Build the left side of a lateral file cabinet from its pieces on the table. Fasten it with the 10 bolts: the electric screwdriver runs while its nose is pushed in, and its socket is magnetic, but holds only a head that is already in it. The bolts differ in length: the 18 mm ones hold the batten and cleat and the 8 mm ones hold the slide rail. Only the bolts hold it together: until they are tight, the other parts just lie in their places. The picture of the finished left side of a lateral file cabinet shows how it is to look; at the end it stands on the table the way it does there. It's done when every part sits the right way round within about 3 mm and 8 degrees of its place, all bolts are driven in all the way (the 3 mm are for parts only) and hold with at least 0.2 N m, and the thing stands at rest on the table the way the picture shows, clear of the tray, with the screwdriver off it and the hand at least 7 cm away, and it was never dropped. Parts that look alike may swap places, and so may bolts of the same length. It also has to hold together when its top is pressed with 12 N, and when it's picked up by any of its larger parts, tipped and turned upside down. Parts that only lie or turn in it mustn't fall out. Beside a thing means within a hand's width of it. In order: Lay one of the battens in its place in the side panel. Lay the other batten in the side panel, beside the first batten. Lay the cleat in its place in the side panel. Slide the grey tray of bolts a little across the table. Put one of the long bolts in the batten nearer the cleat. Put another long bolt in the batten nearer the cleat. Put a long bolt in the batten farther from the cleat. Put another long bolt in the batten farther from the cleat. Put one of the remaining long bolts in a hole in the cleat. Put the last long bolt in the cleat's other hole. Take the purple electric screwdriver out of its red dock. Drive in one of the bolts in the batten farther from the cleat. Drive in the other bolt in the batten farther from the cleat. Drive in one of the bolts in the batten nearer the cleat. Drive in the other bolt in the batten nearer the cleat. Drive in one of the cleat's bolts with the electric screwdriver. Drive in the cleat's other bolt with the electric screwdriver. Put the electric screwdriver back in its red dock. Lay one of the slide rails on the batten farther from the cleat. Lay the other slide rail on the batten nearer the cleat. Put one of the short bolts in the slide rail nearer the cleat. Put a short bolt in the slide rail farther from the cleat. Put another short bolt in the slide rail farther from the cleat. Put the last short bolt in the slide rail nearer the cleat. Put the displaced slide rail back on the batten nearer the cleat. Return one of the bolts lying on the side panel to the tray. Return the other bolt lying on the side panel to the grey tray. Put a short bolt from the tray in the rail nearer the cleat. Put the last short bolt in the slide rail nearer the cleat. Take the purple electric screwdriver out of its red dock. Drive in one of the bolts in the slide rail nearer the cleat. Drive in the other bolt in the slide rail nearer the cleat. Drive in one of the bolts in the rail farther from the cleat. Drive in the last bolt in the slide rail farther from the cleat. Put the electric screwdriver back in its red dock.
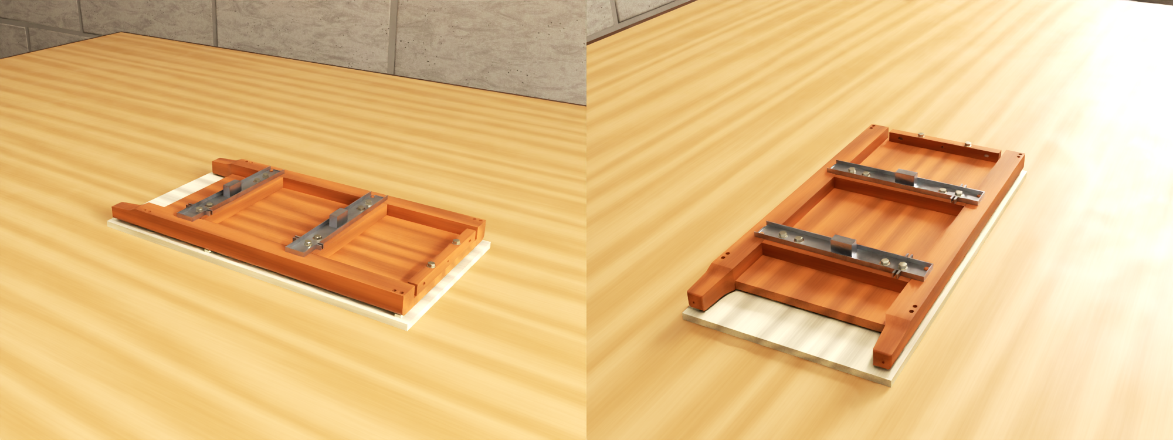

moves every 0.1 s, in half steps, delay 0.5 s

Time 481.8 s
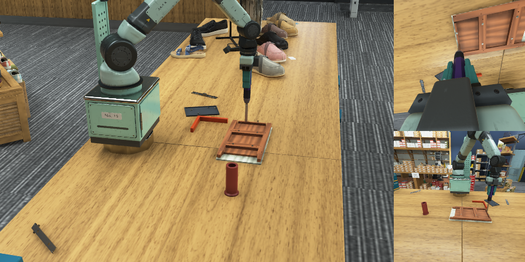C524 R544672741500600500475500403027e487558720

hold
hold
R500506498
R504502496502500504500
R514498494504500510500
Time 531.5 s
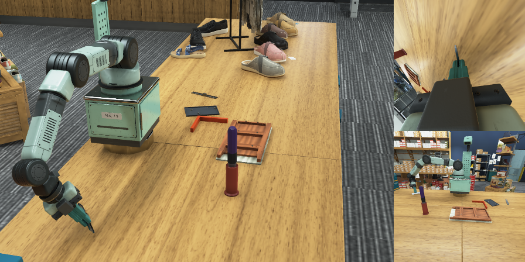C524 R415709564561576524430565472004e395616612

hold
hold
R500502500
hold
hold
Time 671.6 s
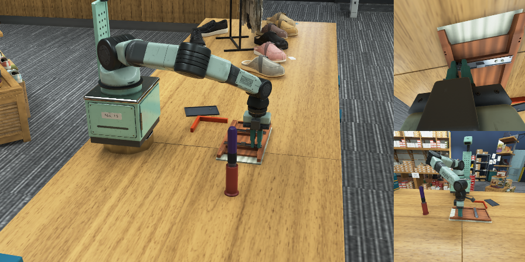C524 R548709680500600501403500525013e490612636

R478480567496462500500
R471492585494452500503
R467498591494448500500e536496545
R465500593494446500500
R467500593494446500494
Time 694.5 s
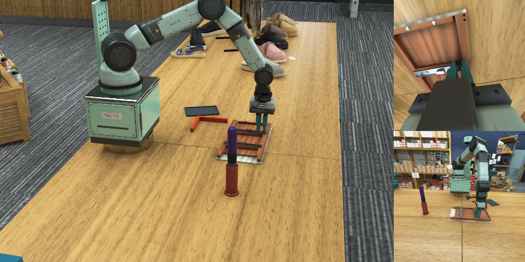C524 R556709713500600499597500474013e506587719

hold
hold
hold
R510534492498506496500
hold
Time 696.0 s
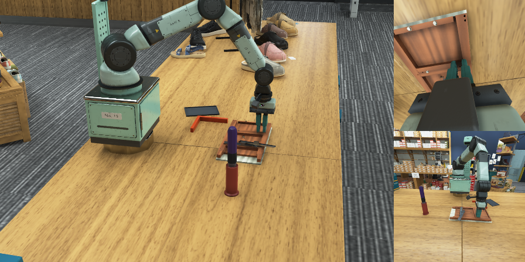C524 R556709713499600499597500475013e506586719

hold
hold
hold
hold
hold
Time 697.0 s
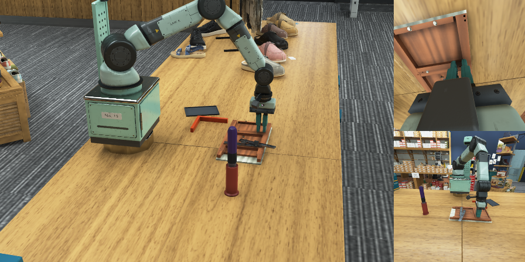C524 R556709713499600499597500475013e506586719

hold
hold
hold
hold
hold
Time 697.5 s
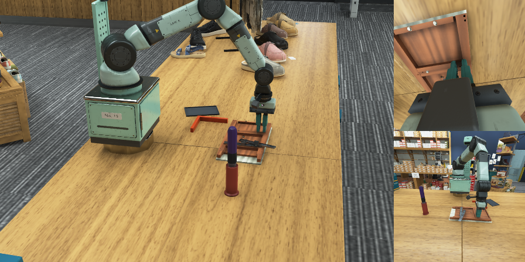C524 R556709713499600499597500475013e506586719

hold
hold
hold
hold
R500492500
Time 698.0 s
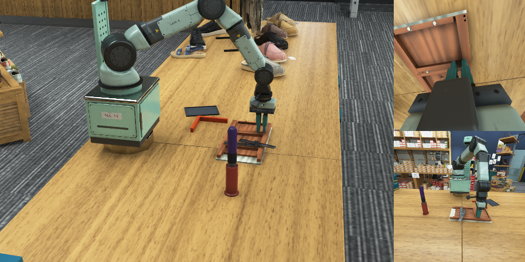C524 R556709713499600499597500475013e506586719

R500482498
R496468490500506500500
R491454478500514500540
R485444461500528500540
R478438445500538500540
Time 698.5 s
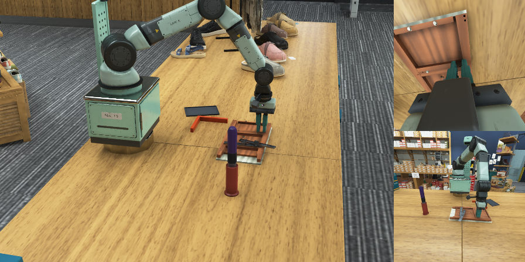C524 R556708713499600499597500475013e506586719

R474436433500544500540
R474438431500548500533
R472440429500548500500
R471440427500550502500e471460483
R471442425500552502500
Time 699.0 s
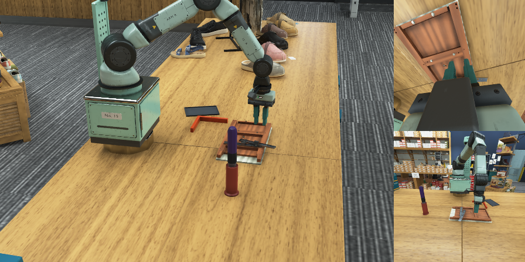C524 R553695705500600499590500456037e501575715

R469442423500552500500
R469446421500552500500
R469452423500554500500
R467454419500556500500e481480483
R467456419500554500500
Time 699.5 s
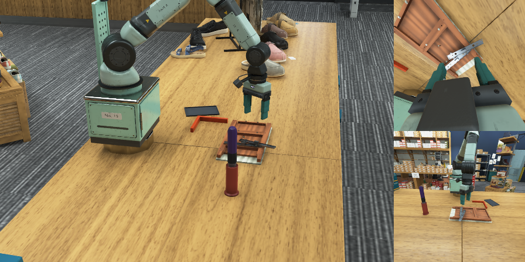C524 R546678685499600500560500420070e493563709

R467458417500556500500
R467462413500558500500
R467464411500558500500
R467470413500558500500
R465474409500562500500e507508474
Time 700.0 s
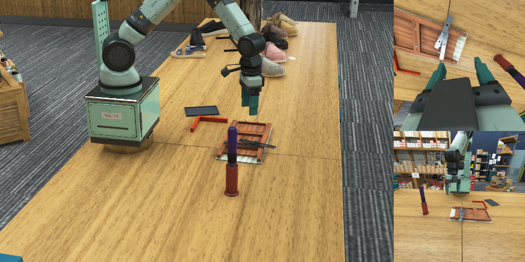C524 R537665663500600500513500401070e487555703

R467478413500560500500
R465482413498560500500
R465486413498558500500
R471490427500548500500
R478492441500540500500
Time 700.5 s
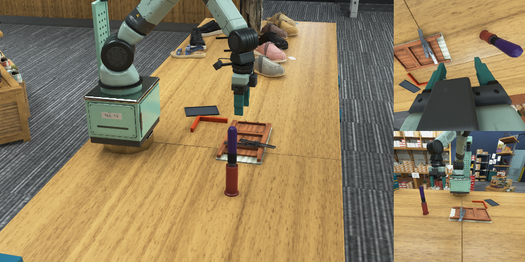C524 R528656639501600501457501410070e486555695

R487496460500526500500
R491498478500514500500
R496498490500508500500
hold
R500500498
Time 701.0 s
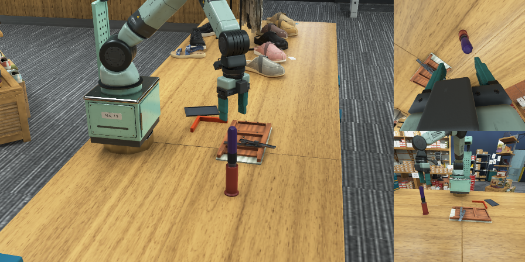C524 R520652618501600500419501441070e489559685

hold
hold
hold
hold
hold
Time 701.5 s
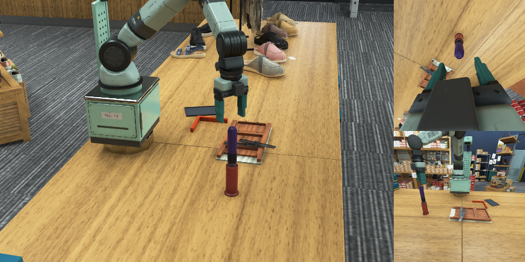C524 R519651615501600500415501447070e489560683

hold
hold
hold
hold
hold
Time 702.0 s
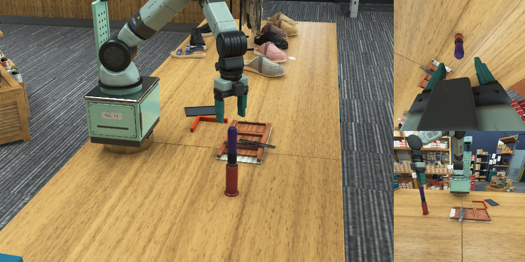C524 R519651615501600500415501447070e489560683

hold
hold
hold
hold
hold
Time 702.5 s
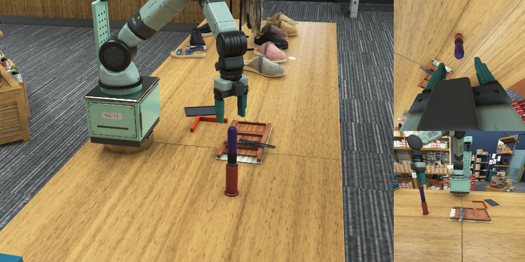C524 R519651615501600500415501447070e489560683

hold
hold
hold
hold
hold
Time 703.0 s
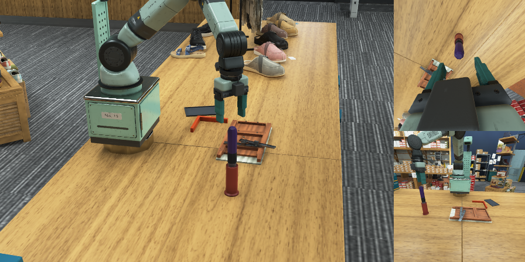C524 R519651615501600500415501447070e489560683

hold
hold
hold
hold
hold
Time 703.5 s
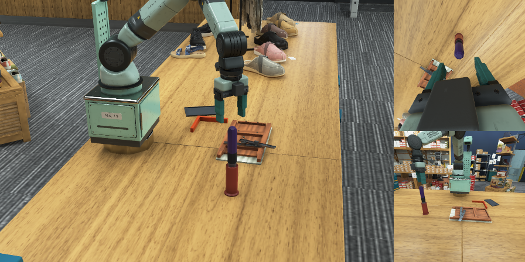C524 R519651615501600500415501447070e489560683

hold
hold
hold
hold
hold
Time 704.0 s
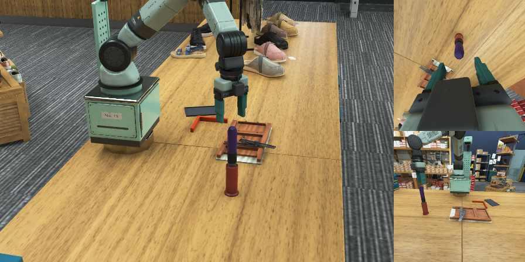C524 R519651615501600500415501447070e489560683

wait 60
R502500504500500500524
R504500512500498500500
R509502526502492502500
R518504545504486504500e507500526
R526506565506482506500
R533510583508478506500
R537514593508476506500
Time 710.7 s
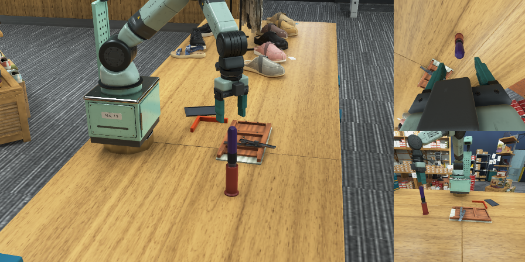C524 R519651616501600500415501447074e489559684

R535520595508474508500
R535528595510474510500e517516541
R535534593508474510500
R535540591508474508500
R533544587506476508500
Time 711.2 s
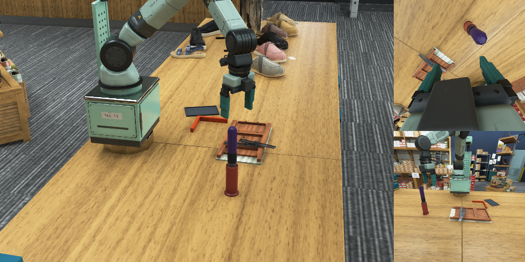C524 R527654634495600505426500433094e490559693

R533550583506478510500
R531556583506478510500
R531558579504478508500e529546535
R531564579504478508500
R527564575504480508500
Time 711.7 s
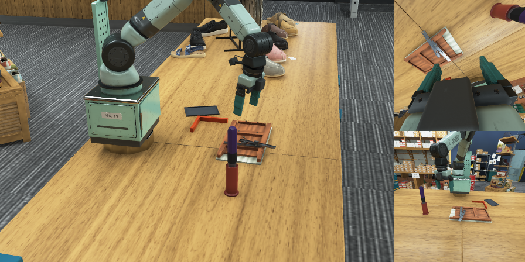C524 R536663660485598510445500417094e495564703

R526566571504480508500
R524564565504482506500
R522556555502484506500
R517542541502488504500
R511528528502492502500
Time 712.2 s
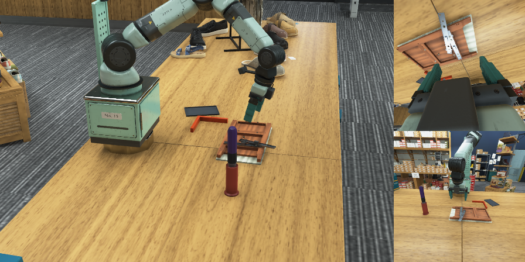C524 R544680682474596510463500407094e503577712

R504514514
R502506508500498500500
R502502504
hold
hold
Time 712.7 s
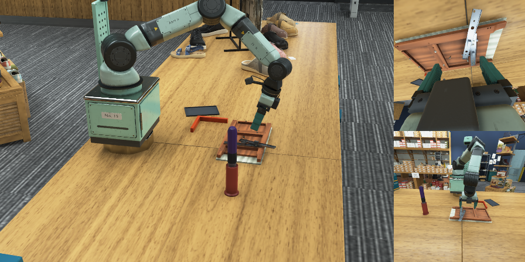C524 R549693695468594508476500403094e508589716

hold
hold
hold
hold
hold
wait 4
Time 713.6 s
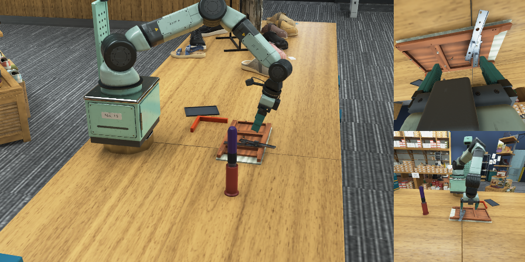C524 R549694696468594508476500403094e508590717

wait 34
R500502498500502500460e500504506
R500506494498506494460
R500512486496512486460
R501520474493522476460
R501530462489528468460
R501534458485532467468
R501530462485530471500
R499522474489518480500
R500514488494506492500
R500508498498502498500
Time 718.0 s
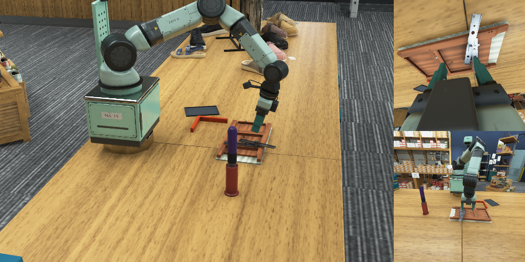C524 R549698692481598508464501407051e506586717

hold
hold
hold
hold
hold
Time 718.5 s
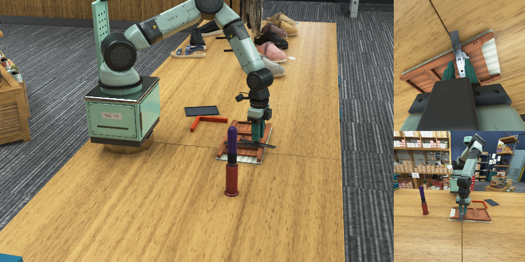C524 R549704685500600500449500414026e506585717

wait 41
R500502500
R500506500
R500510500
R500510500
R500508500
R500508500
hold
hold
R500500500500500500474
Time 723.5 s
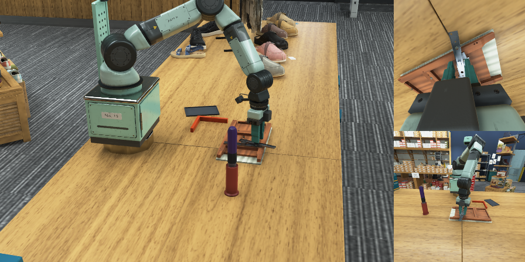C524 R549706685500600500449500414026e506586717

hold
hold
hold
hold
hold
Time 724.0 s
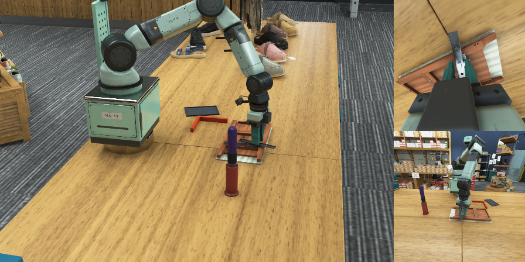C524 R549707685500600500449500414026e507586717

hold
hold
hold
hold
hold
hold
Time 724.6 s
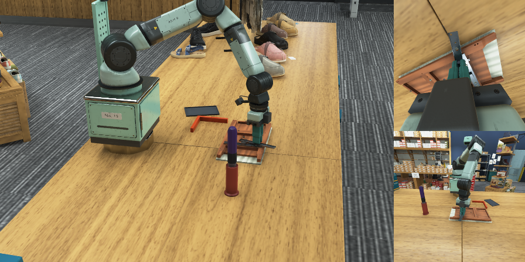C524 R549707685500600500449500414007e507586717

R500498500
R500490500
R500484500
R500482500
R500486500
R500492498
R500496498
R500498500
hold
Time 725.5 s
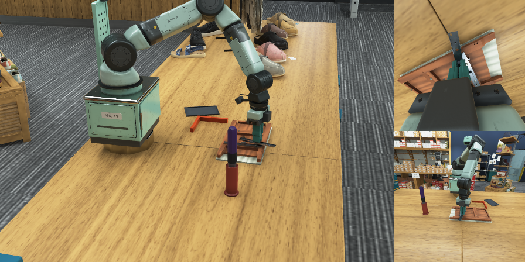C524 R549705685500600500449500414007e506584717

hold
hold
hold
hold
hold
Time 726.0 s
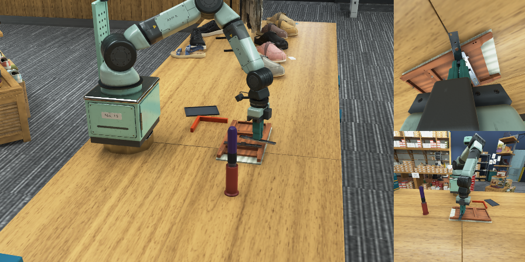C524 R549703685500600500449500414007e505584717

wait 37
R500496500
R500488500
R500476502500496500500
R500464504500486500500e486476508
R498464508500472500500
R498476514500454500500
R499488518500442500500
R497496518500436500500
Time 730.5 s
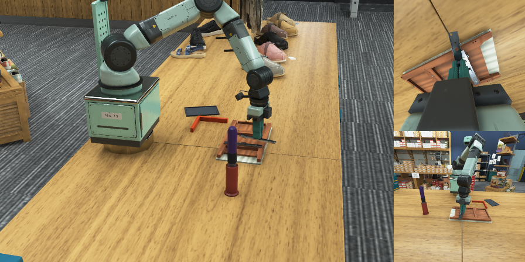C524 R549700685500600500450500414007e504582717

R495500520500436500500
R495502520500436500500e496492494
R497502520500434500500
R497502520500436500500
R497502520500436500500
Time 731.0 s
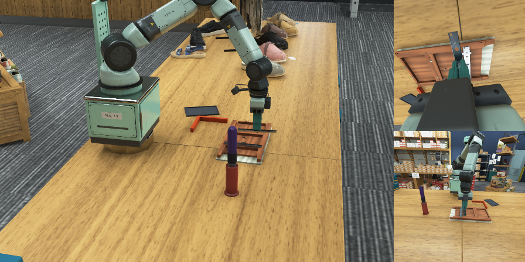C524 R549695689501600500492500400007e501575716

R497504518500436500500
R497502520500436500500
R495502520500436500500
R495502520500436500500
R497502520500434500500
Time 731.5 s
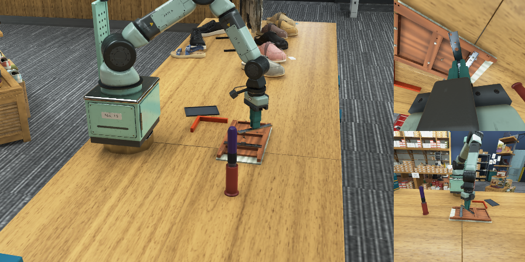C524 R547695694500600500552500414007e500573713

R497502518500436500500e500498496
R497502518500436500500
R497502520500436500500
R497502520500434500500
R495502520500436500500
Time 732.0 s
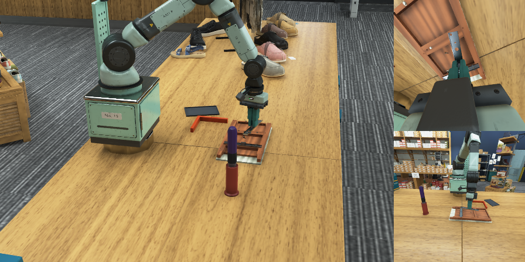C524 R546696700500600500592500461007e500571709

R495502520500436500500
R497502518500436500500
R497502518500436500500
R497502518500434500500
R497502520500434500500
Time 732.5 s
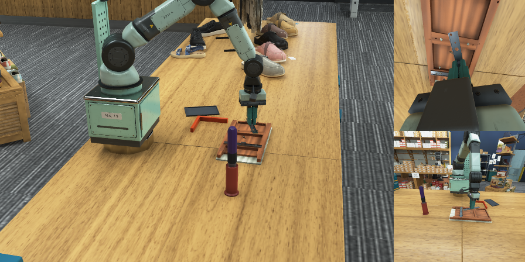C524 R545697705500600500598500522007e499571707

R497504520500436500500e502502496
R495506518500438500500
R497512516500444500500
R498522512500458500500
R498526508502474500500
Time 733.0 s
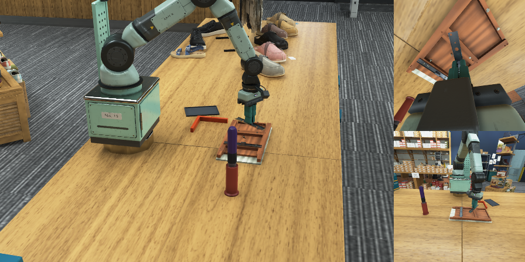C524 R544697711500600500566500575007e500571703

R498524502500488500500
R500516500
R500508500500500500500
R500502500
hold
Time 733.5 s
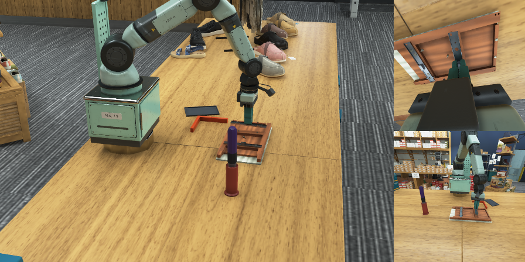C524 R543702714500600500527500596007e502574702

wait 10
R500502500
R500504500
R500506500
R500506502
R502506502
R502508500
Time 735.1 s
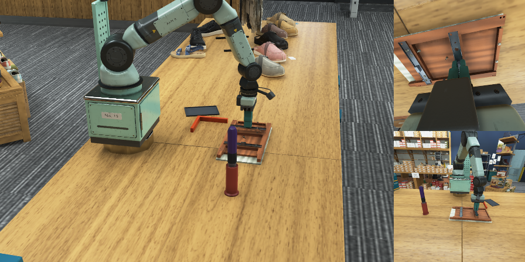C524 R543704714500600500526500597007e503576702

R500510500
R500508500
R500506500
R500504500
R500502500
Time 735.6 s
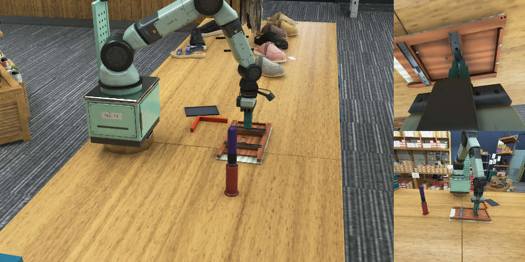C524 R543706715500600500526500597007e504577703

R500502500
R500504500
hold
R500500500
hold
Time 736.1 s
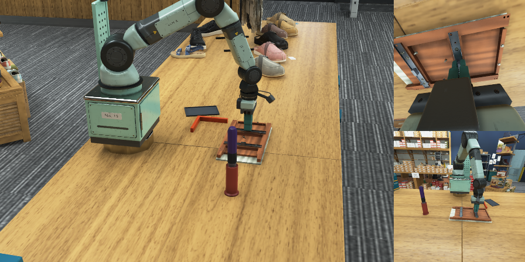C524 R543708714500600500526500597007e504578703

hold
hold
hold
hold
hold
hold
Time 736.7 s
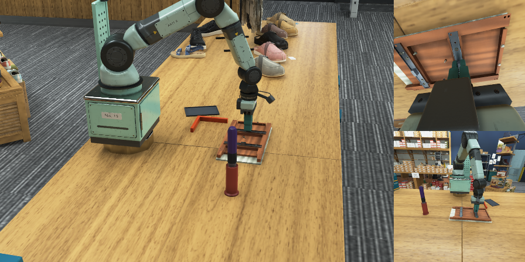C524 R543708714500600500526500597007e505578703

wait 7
R500502500
R500504502
hold
R498504502
R498502500
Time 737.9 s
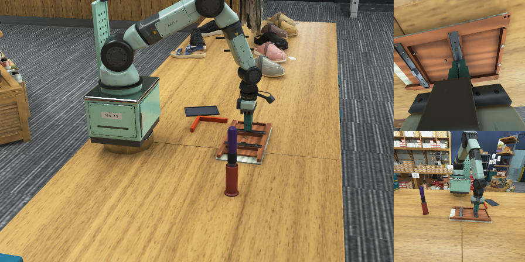C524 R543708714500600500526500597007e505578703

hold
R500502498
R502502498500502502500
R502504500
R500502502
hold
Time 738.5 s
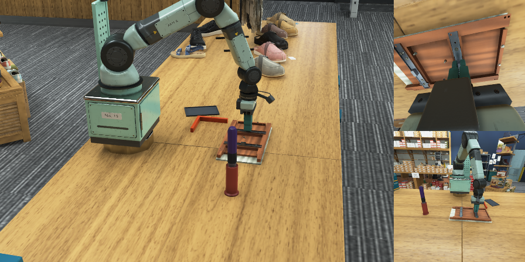C524 R543708715500600500526500597007e505578703

R500502500
hold
hold
hold
hold
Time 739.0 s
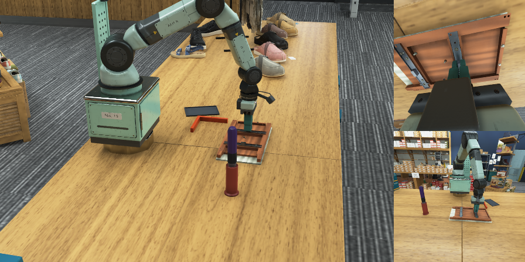C524 R543708714500600500526500597007e505579703

R500504500
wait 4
Re506512444
hold
R500504500502500500500
hold
hold
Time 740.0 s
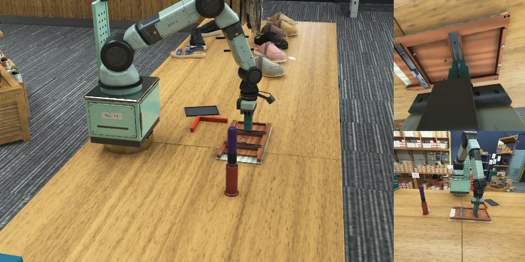C524 R543708714500600500526500597007e505579703

hold
hold
hold
R500502500
R500502500500500500515
